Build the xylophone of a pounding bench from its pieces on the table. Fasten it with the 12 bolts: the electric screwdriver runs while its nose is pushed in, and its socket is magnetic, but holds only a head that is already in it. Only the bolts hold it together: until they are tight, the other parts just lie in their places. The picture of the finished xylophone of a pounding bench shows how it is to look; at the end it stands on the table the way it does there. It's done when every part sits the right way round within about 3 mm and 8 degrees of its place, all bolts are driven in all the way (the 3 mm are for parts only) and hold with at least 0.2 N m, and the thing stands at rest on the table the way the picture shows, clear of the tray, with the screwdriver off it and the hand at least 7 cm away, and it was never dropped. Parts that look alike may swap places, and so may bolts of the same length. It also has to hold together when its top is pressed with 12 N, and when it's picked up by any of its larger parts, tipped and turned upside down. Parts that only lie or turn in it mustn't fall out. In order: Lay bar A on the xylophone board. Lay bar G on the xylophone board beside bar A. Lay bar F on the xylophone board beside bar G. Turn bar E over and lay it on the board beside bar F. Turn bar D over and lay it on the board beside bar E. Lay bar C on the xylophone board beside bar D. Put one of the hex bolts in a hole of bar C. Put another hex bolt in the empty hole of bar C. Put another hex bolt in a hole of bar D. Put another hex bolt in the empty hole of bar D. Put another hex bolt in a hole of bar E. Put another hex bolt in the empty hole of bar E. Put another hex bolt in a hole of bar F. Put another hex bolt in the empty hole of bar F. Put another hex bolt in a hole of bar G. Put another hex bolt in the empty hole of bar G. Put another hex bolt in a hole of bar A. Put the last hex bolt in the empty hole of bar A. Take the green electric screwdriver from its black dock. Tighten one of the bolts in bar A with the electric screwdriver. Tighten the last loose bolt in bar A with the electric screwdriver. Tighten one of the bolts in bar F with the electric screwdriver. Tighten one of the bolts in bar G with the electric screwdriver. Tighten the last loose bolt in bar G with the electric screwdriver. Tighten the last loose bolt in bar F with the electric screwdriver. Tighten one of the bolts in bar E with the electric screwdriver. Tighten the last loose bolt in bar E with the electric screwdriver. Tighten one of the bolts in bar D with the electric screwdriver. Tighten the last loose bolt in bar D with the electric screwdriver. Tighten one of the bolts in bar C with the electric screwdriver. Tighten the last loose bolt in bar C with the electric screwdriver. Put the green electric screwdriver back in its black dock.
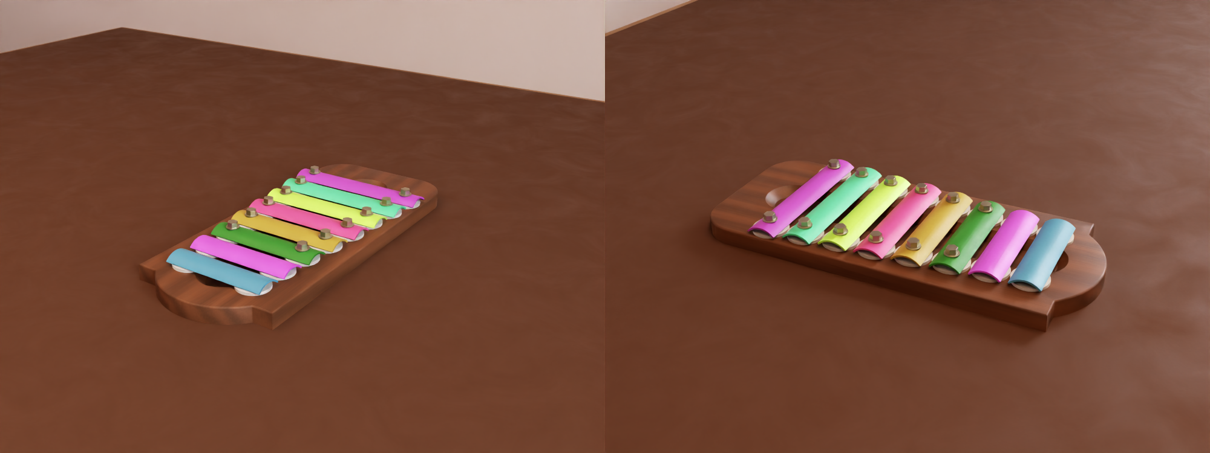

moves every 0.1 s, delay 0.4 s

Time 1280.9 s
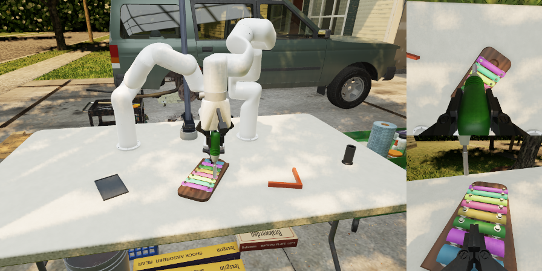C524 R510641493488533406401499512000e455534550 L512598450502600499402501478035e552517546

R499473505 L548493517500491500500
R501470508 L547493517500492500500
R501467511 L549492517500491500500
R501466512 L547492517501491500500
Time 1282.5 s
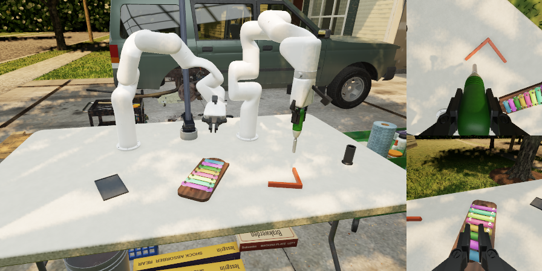C524 R510607503489535407401499512012e435518551 L595587479501600500427501432035e564510581

L548497515501491499500
L549495516500491500500
L547497517500492500500
L546497517500491499500
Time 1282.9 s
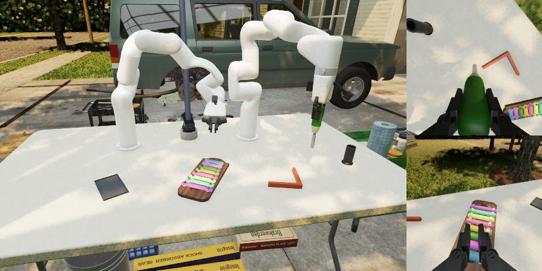C524 R510607503488535407401499512012e435518551 L617586486501600500437501422035e565510581

L546497517500491499500
L546498516500491500500
L547499516500491500500
L543503515499492499500
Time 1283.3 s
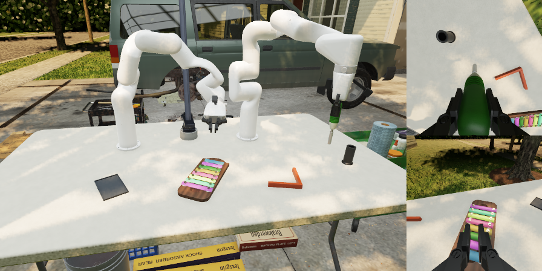C524 R510607503488535407401499512012e435518551 L638585493501600501448501415035e568510575

L538506514499493499500
L524509508500496500500
L512510504
L504507501
